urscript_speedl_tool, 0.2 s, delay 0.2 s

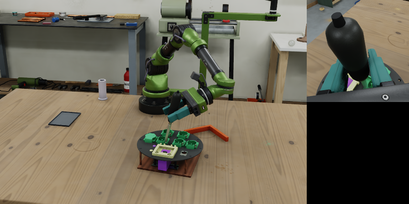R 58 515 1219, -89 39 -24, -34 -21 92, 36. Camera 1466, 0 36 93, 100 -1 0

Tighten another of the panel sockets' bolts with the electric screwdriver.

speedl(in_tool([0.006, 0.022, 0.007, 0.11, -0.10, 0.16]), a=5)
rq_move(255)
